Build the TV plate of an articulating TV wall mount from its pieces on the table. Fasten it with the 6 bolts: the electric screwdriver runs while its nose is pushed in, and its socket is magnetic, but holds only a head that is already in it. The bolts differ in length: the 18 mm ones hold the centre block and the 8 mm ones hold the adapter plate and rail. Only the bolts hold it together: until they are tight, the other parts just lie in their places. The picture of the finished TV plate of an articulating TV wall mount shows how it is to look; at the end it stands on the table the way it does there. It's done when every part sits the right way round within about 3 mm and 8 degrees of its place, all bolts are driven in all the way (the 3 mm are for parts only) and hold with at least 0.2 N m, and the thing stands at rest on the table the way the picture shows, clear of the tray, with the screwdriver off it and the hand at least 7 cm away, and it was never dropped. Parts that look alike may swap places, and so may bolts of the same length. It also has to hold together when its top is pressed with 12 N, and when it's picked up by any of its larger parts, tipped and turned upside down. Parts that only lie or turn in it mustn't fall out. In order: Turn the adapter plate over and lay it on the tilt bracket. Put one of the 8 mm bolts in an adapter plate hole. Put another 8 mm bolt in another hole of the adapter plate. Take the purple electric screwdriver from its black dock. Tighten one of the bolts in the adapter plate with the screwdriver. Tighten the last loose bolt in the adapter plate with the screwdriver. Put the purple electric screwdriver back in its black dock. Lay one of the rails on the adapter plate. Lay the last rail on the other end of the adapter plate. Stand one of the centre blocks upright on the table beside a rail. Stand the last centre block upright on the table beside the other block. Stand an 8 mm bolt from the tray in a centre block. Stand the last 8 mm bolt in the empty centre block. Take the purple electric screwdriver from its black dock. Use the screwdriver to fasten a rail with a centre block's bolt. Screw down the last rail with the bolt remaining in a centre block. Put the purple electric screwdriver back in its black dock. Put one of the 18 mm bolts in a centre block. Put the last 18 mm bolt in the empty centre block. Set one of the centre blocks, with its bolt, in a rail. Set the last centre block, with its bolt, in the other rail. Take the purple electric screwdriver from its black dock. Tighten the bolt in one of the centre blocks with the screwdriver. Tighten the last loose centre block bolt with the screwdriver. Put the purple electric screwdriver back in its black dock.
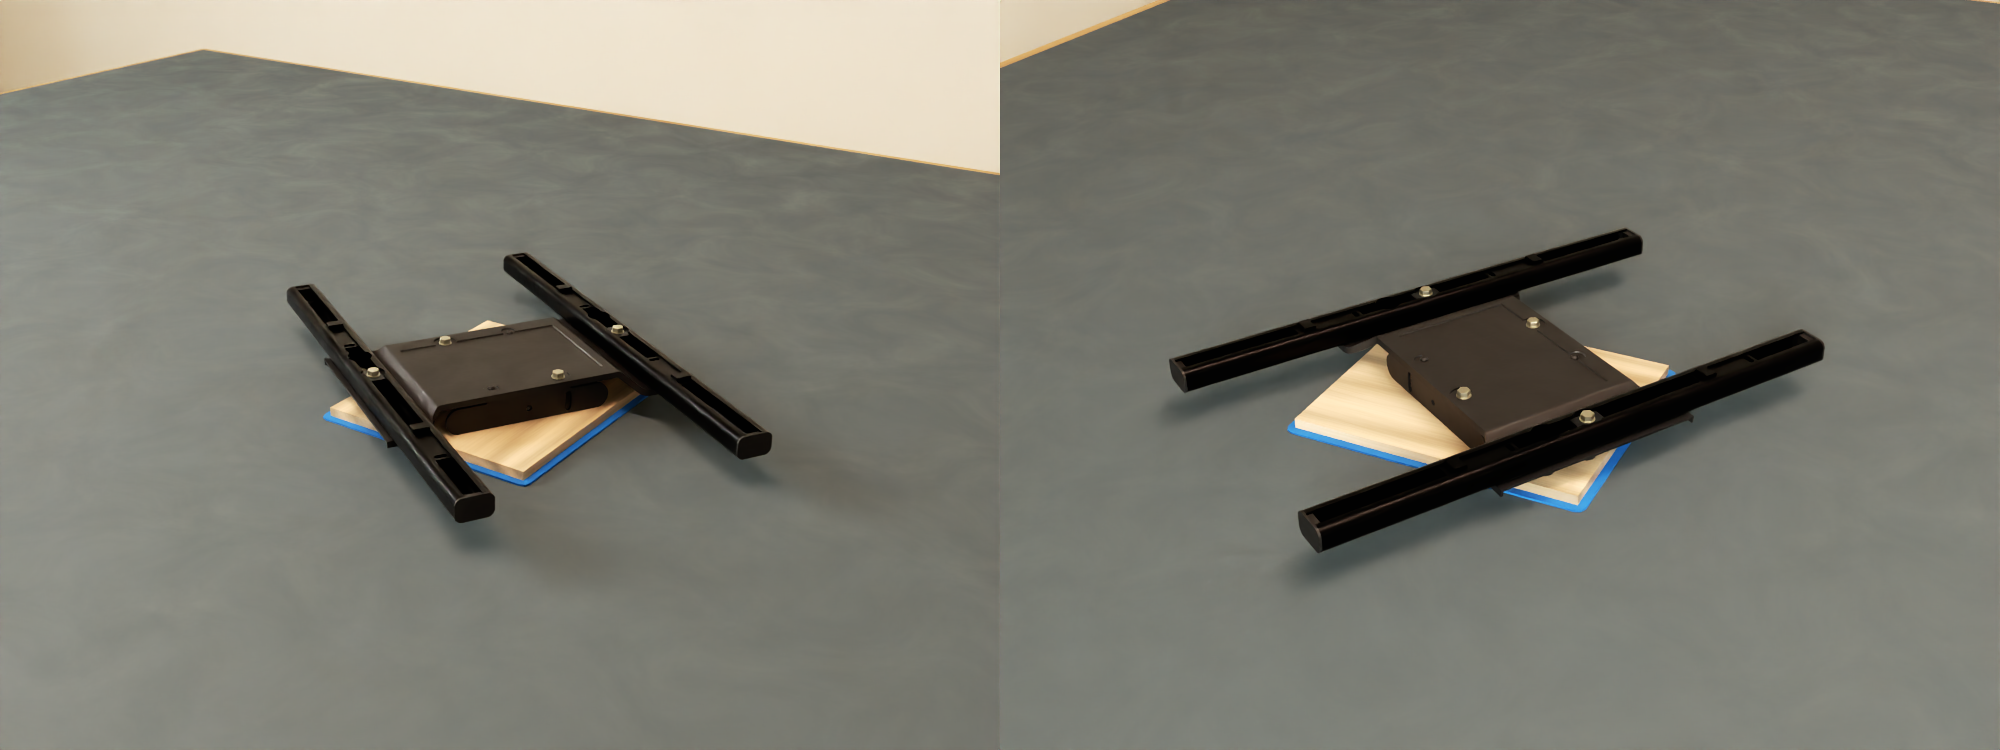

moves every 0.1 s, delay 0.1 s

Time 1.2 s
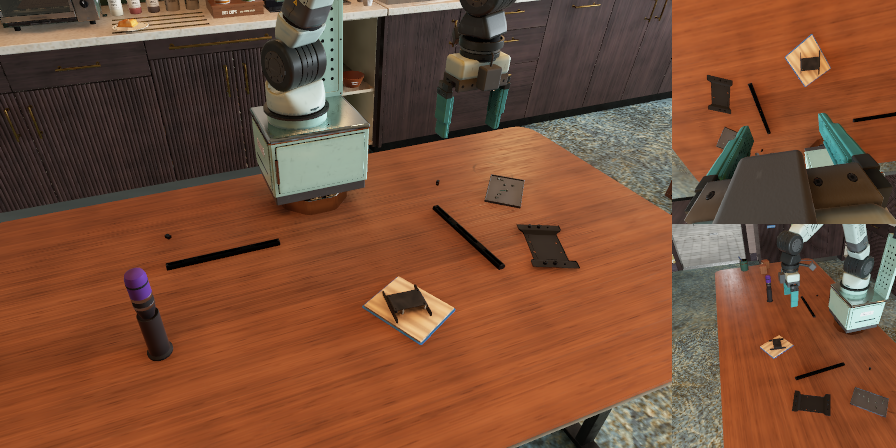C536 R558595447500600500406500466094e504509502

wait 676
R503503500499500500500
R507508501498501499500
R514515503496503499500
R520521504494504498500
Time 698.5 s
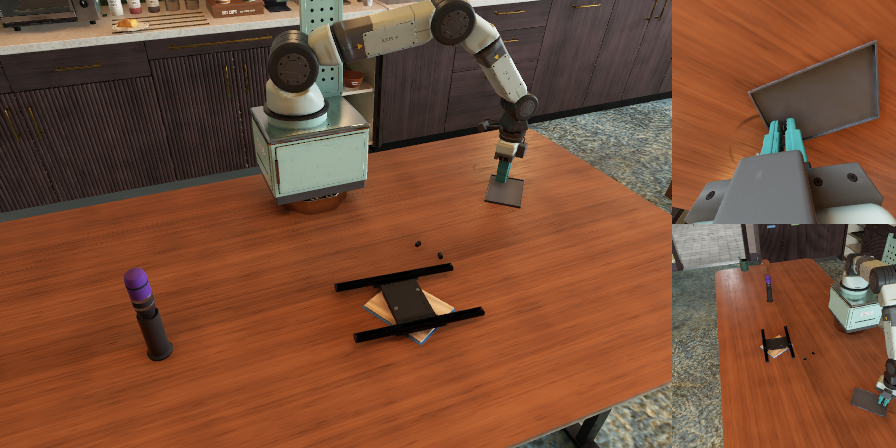C536 R620684550500600500447500415010e564568537

R500502500
R500502500
R500500500
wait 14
R500500500500500500490
hold
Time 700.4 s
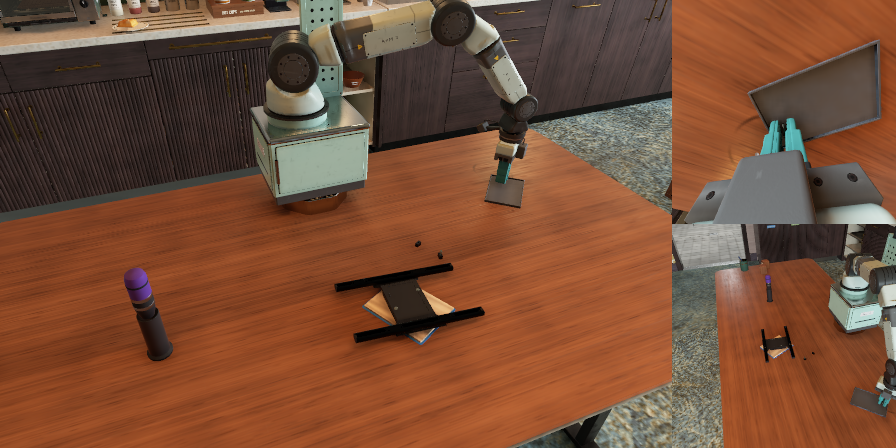C536 R620685550500600500447500415010e564568537

hold
hold
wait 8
R501497499
R502493497
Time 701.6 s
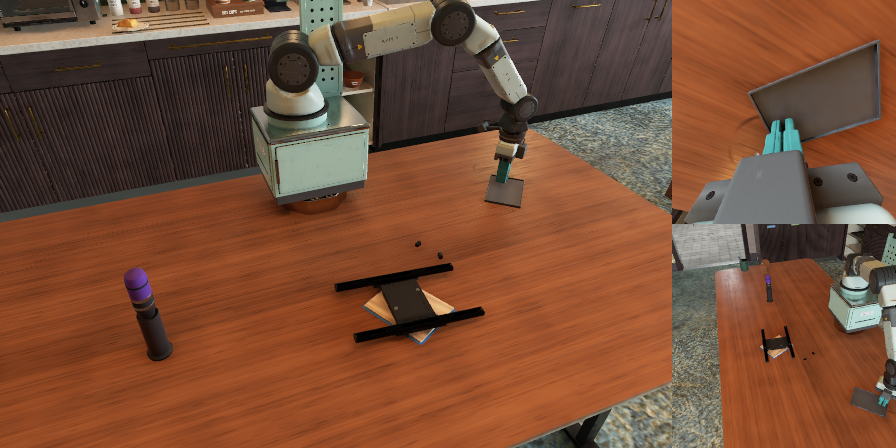C536 R620685550500600500447500415006e564568537

R504493493
R506498490
R505504492
R503507497
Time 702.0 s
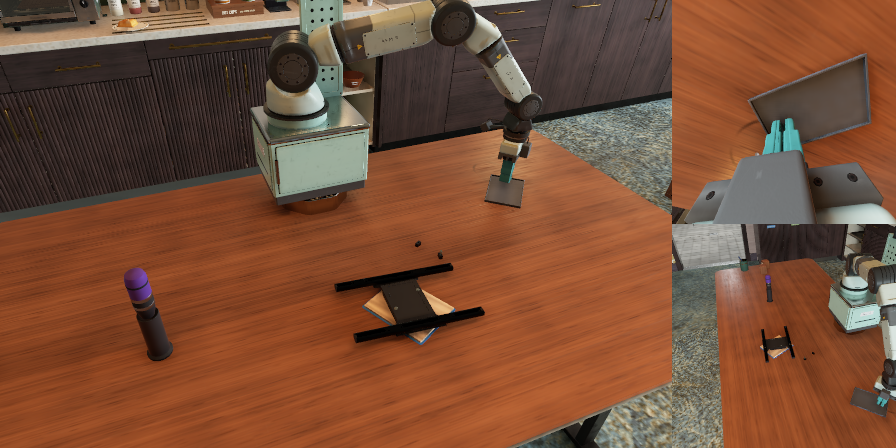C536 R622683547500600500447500415006e564568535

R501506499
hold
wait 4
R500500500500500500514
R500500500500500500506
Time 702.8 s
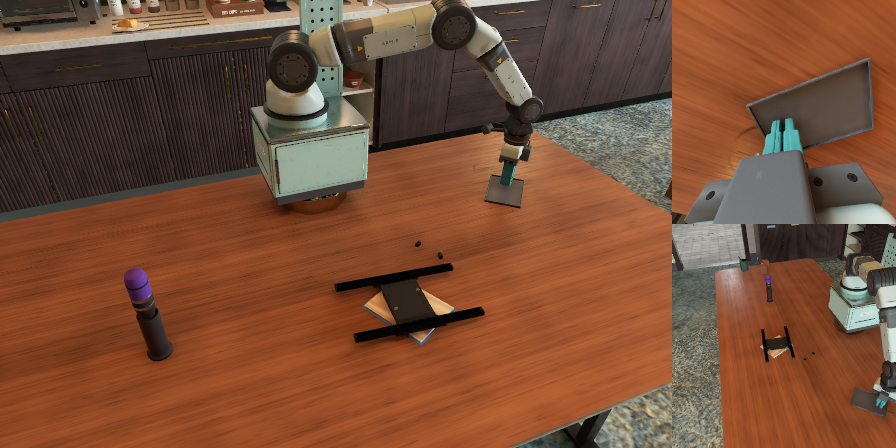C536 R623685546500600500447500415006e565570535

hold
hold
hold
R498499502
R495498504
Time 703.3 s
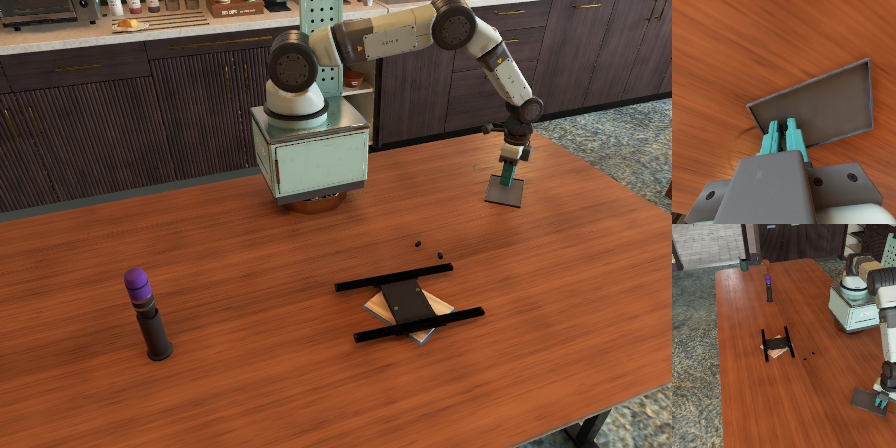C536 R623685546500600500447500415012e565570535

R492497505
R489499506
R491500506
R493501505
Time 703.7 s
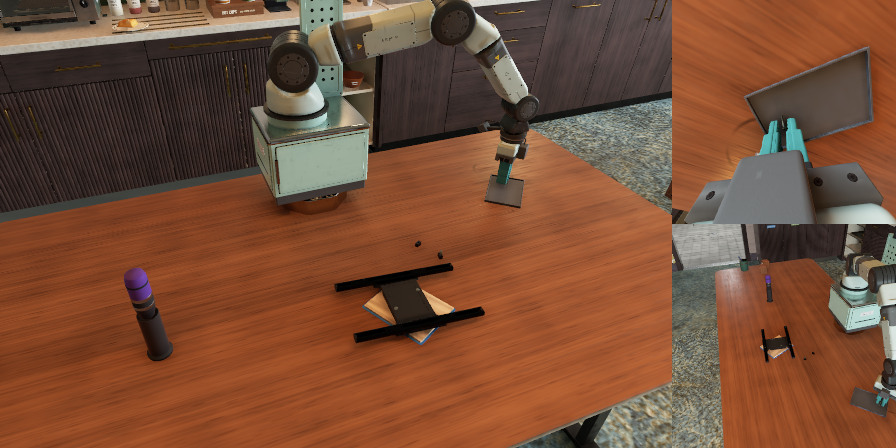C536 R620684548500600500447500415012e564567536

R497501502
R499502500
hold
hold
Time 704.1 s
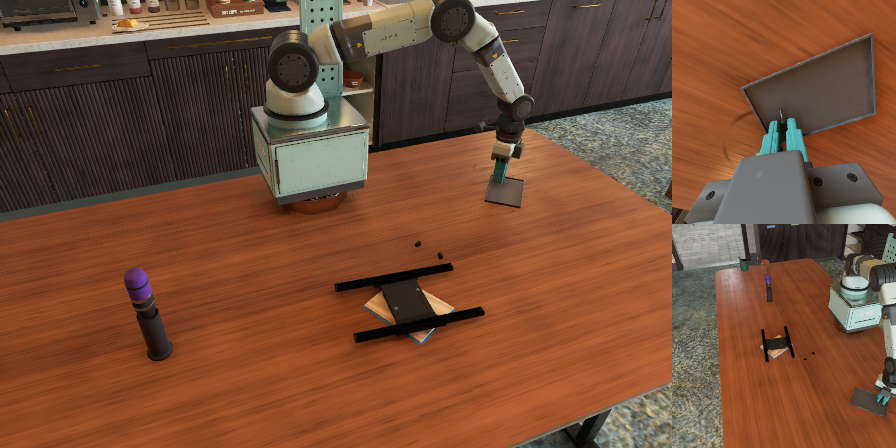C536 R618685550500600500447500415012e564566537

hold
hold
Re499499506
hold
hold
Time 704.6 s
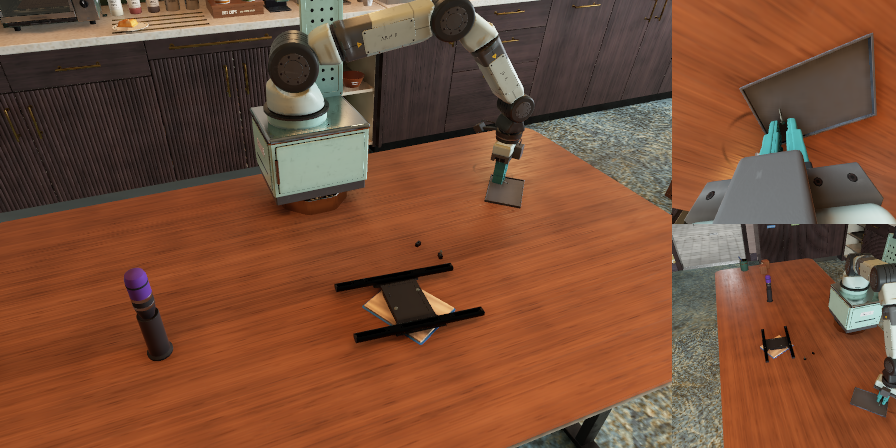C536 R618685549500600500447500415012e563566537

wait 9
R500500501500500500488
hold
R500500500
hold
hold
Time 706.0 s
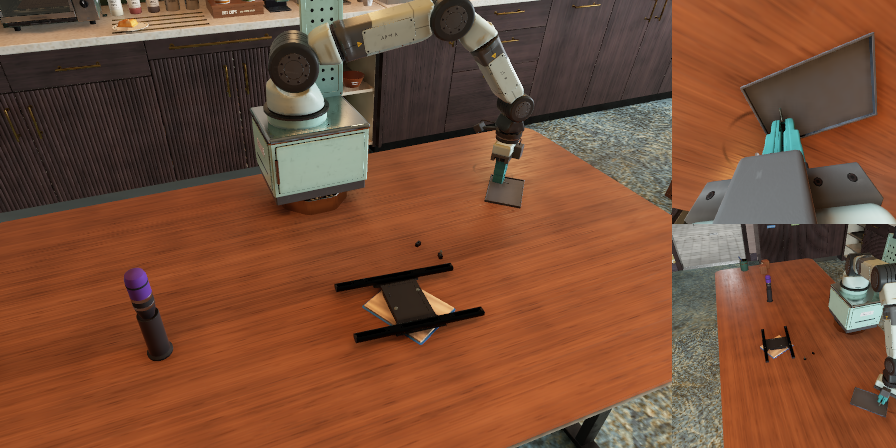C536 R618685550500600500447500415006e563566538

hold
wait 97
R500497500
R500490500
R498483495501498502500
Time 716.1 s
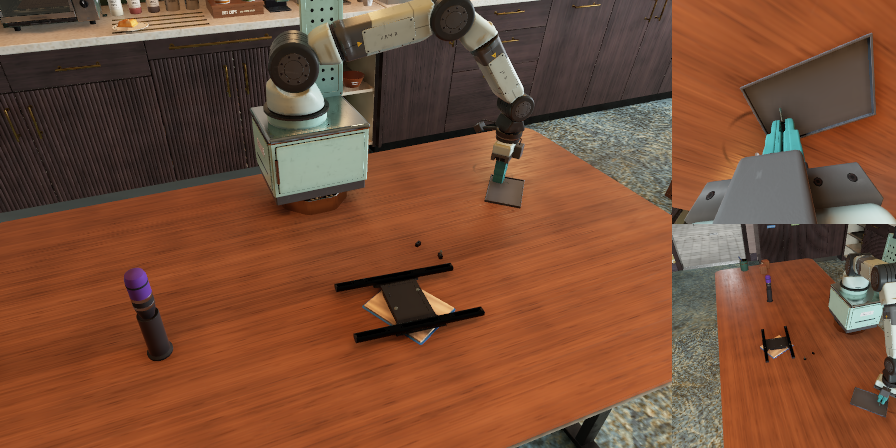C536 R618684549500600500447500415006e563566538

R492480487502493506500
R487480477503489510500
R485479472504486512500
R484480471504486512500
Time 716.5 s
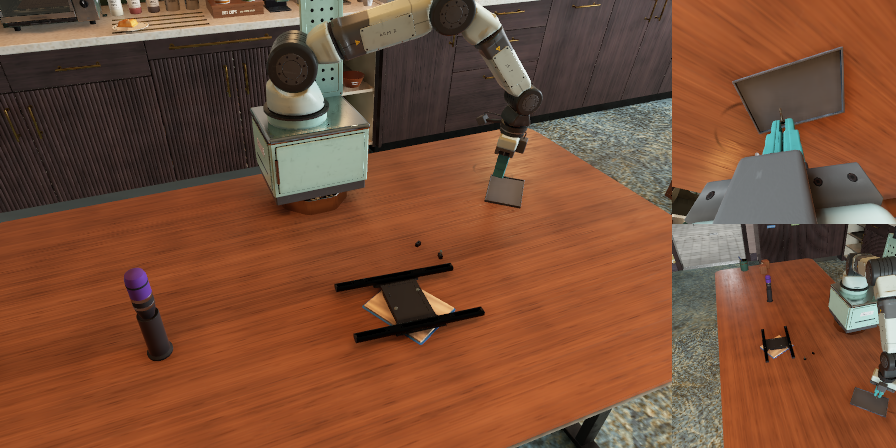C536 R614676543491600502457498410006e562561532

R483480470504485512500
R482481469504485513500
R482482469503485513500
R481484469502485513500
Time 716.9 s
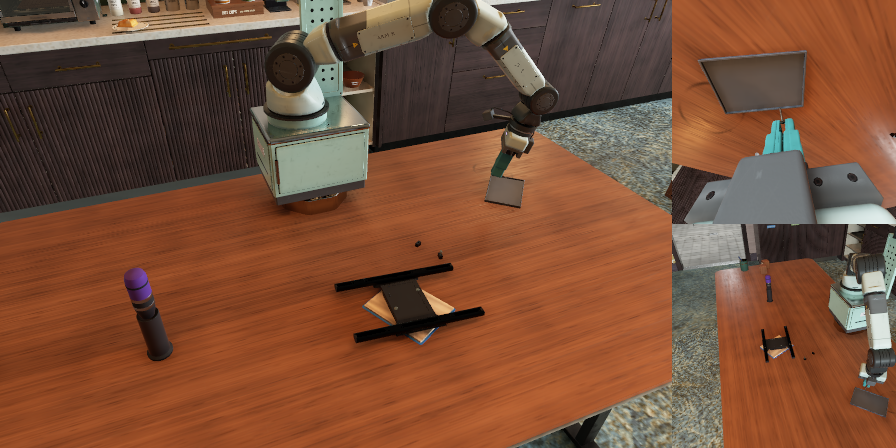C536 R607668531473596504477498403006e561559521

R480485467502485514500
R479488467501485514500
R479490470500486513500
R479492472499485513500
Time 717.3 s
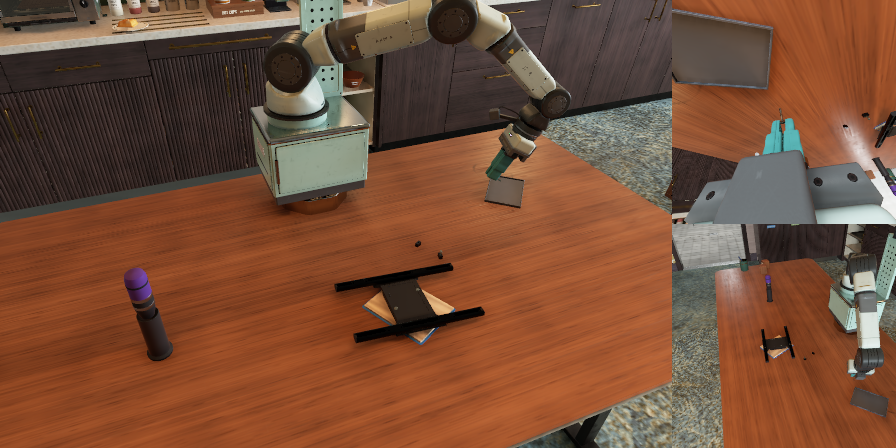C536 R599662517455589498499498400006e560560515

R479494473498485514500
R479495474498485514500
R478497474497485513500
R477498474496486512500
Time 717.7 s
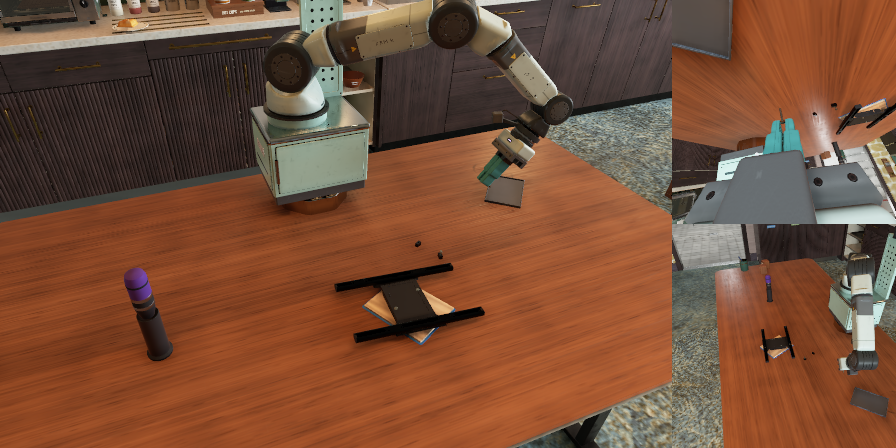C536 R590659506441579485521497402006e561563514

R477499474496485513500
R478500474495485513500
R478502475494485512500
R478503475494485512500
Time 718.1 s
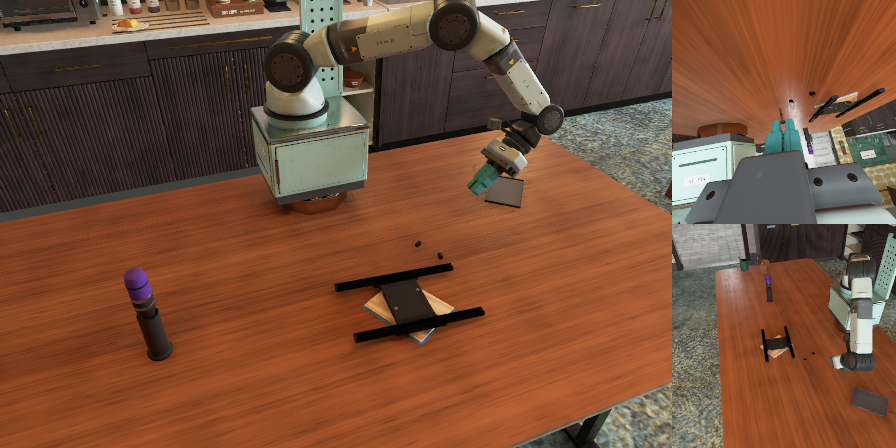C536 R581659495433566467541497409006e561564514

R478504476493485512500
R478505477493485511500
R479507478492485510500
R479508479492485510500
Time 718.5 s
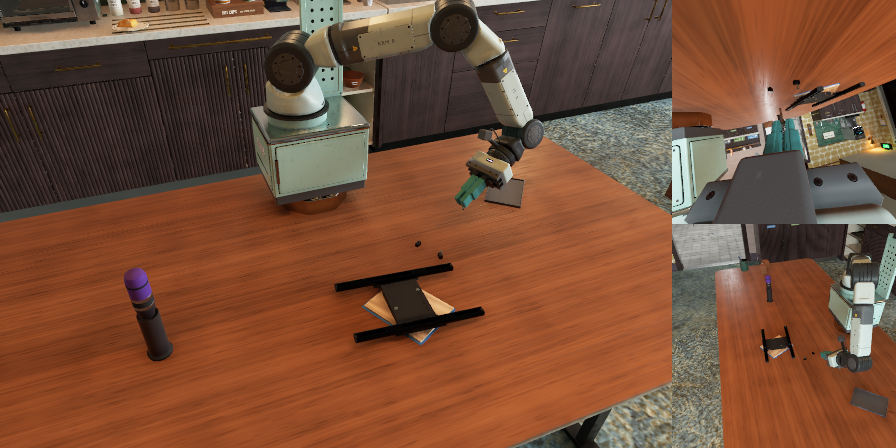C536 R572661485432551447560497420006e562566517

R478509480491485510500
R478509481491485509500
R480509482491485509500
R480511483491486509500
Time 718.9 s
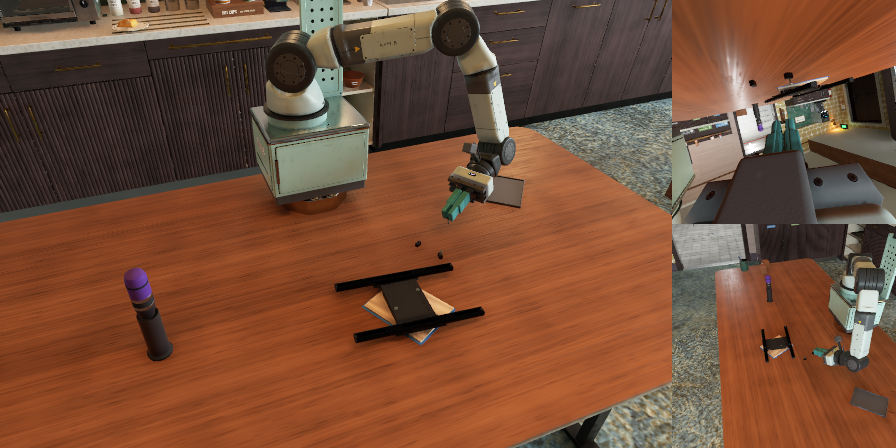C536 R563665477440534428576497435006e564570522

R482512484492487508500
R486514488494490506500
R493516494497494504500
R497514498
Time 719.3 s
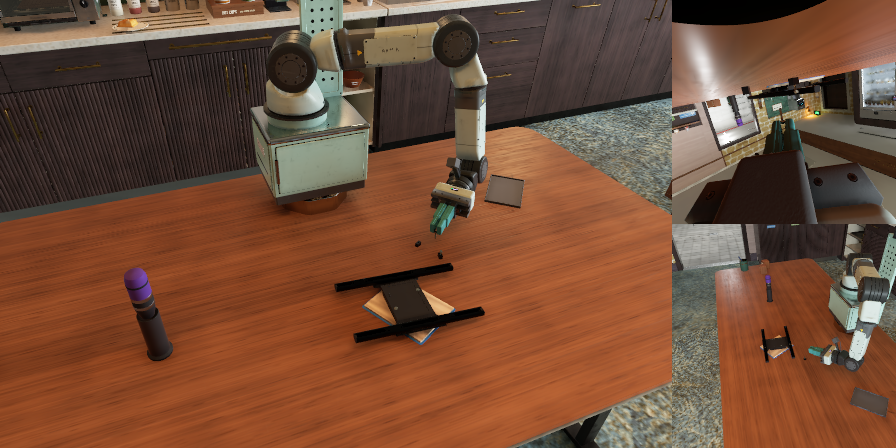C536 R556670471450520416586499449006e566578527

hold
hold
R501500501
hold
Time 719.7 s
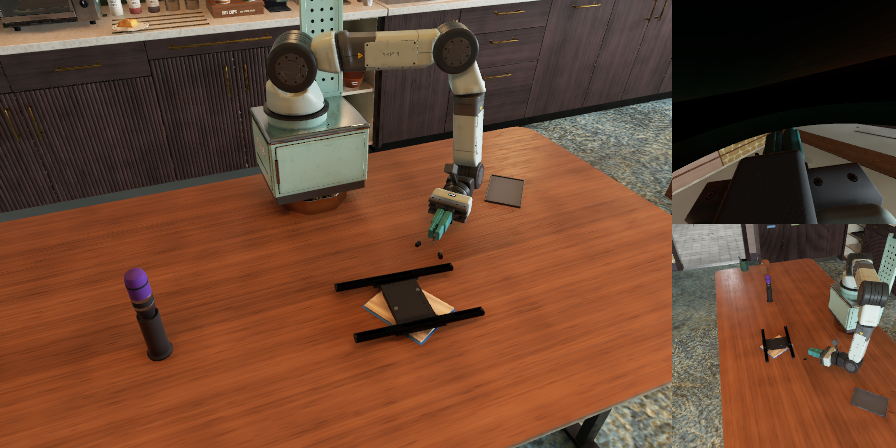C536 R556673471451520415587500450006e566582528

hold
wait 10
R499500500
R495500502
R490500506
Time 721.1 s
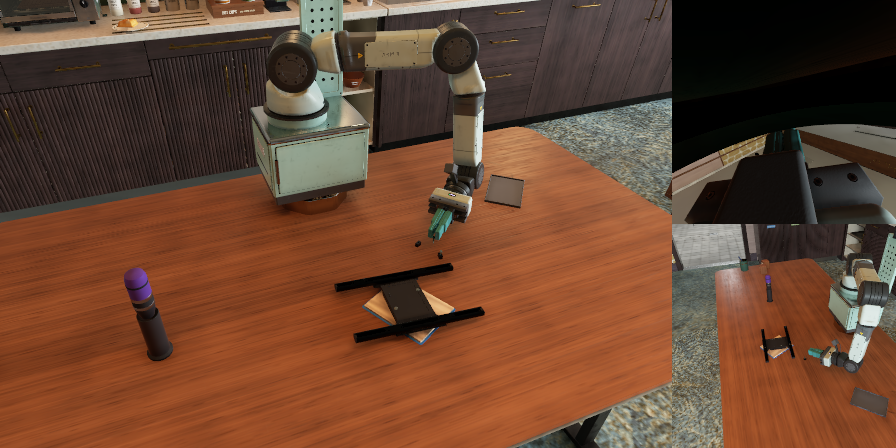C536 R556673471451520415586500450006e566582528

R486500509
R484501509
R486503507
R491506505
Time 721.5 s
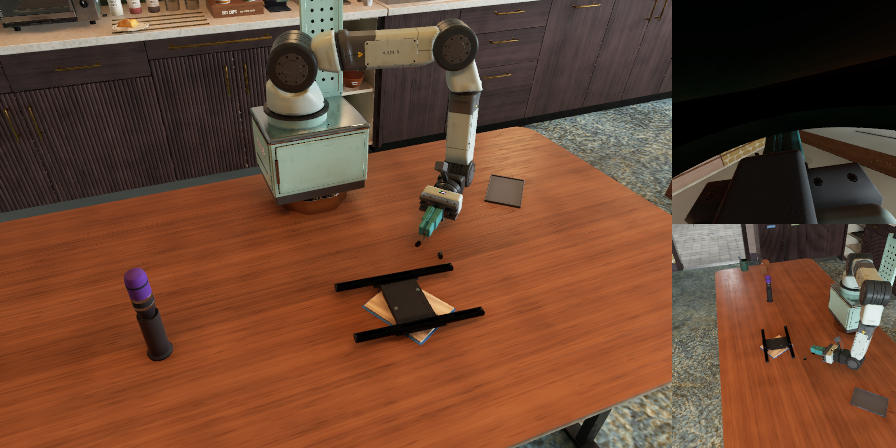C536 R550673474451520415587500450006e566581530

R495505502
hold
hold
hold
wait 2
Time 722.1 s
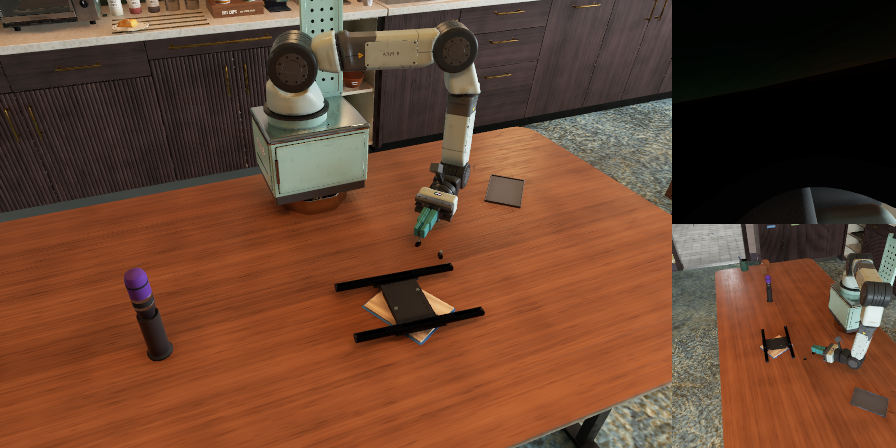C536 R548675475451520415586500450006e567582530

hold
R500501500
R500502500
R500503500
R500504500
R500504500
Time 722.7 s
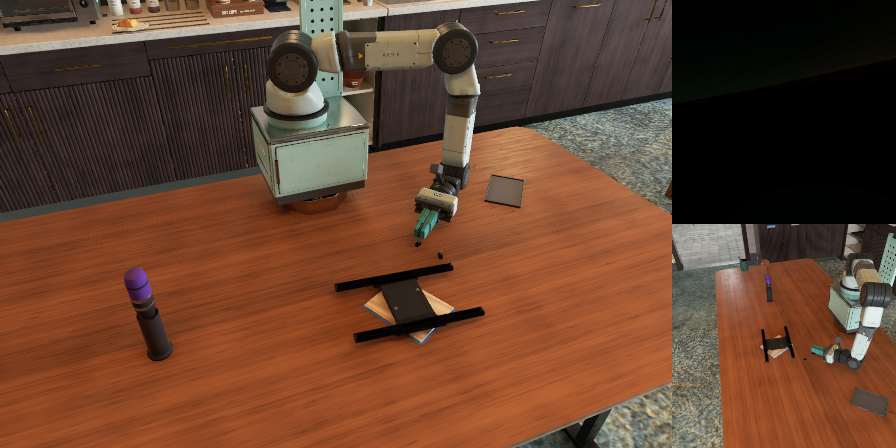C536 R548676475451520415586500450006e567583530

R500500500
hold
hold
hold
